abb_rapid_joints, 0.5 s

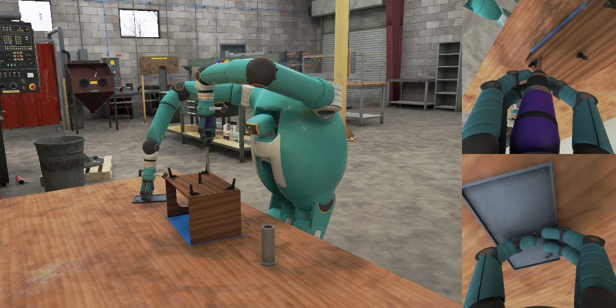R joints 95 58 -132 82 -69 30 157, 508 -354 763, 14 2 -99, 58 81 10, 7, tips 0 -12 129, 12 12 131, -12 12 130. L joints 112 35 -78 100 -73 84 128, 372 -40 1060, 1 -4 -100, 77 64 -2, 21, tips 0 19 144, 12 -19 146, -12 -17 146. Torso joints 484. Base. Camera 1099 1338 1319, -51 -84 -20, -85 52 -3
T_ROB_R: MoveAbsJ [95.2,58.1,-131.6,82.3,-69.4,29.8,157.0], vmax, fine, tool0;
T_ROB_R: g_MoveTo 6.5;
T_ROB_R: Set_thumb [0.0,-11.9,129.1];
T_ROB_R: Set_index [11.5,11.7,130.6];
T_ROB_R: Set_middle [-11.5,11.7,130.3];
T_ROB_L: MoveAbsJ [112.0,35.1,-77.5,100.5,-72.9,84.2,128.3], vmax, fine, tool0;
T_ROB_L: g_MoveTo 20.5;
T_ROB_L: Set_thumb [0.0,19.3,144.3];
T_ROB_L: Set_index [11.5,-19.5,146.0];
T_ROB_L: Set_middle [-11.5,-17.1,145.6];
Set_torso [483.9];
Set_base [0.0,0.0,0.0];

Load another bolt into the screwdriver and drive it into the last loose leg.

T_ROB_R: MoveAbsJ [95.1,58.0,-131.6,82.2,-69.5,29.5,157.0], vmax, fine, tool0;
T_ROB_R: g_MoveTo 8.7;
T_ROB_R: Set_thumb [0.0,-13.5,130.9];
T_ROB_R: Set_index [11.5,11.8,130.6];
T_ROB_R: Set_middle [-11.5,11.0,130.2];
T_ROB_L: MoveAbsJ [111.7,35.2,-77.8,100.8,-73.3,83.9,128.5], vmax, fine, tool0;
T_ROB_L: g_MoveTo 5.5;
T_ROB_L: Set_thumb [0.0,-10.0,128.9];
T_ROB_L: Set_index [11.5,6.5,134.1];
T_ROB_L: Set_middle [-11.5,2.5,137.0];
Set_base [-0.1,0.1,0.0];
